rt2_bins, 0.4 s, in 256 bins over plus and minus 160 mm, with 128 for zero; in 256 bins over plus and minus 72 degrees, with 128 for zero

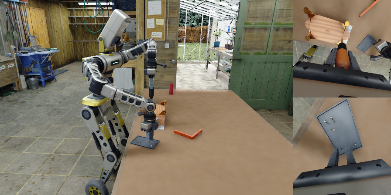R 504 -339 42, 0 1 -100, 27 96 1, 22. L 425 -96 286, 1 -1 -100, 29 -96 1, 34. Base. Camera 850 -1301 646, -34 88 -32, 93 36 0

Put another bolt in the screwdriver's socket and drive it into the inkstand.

0 128 128 127 128 128 127 204 128 128 126 128 128 128 200 128 128 128
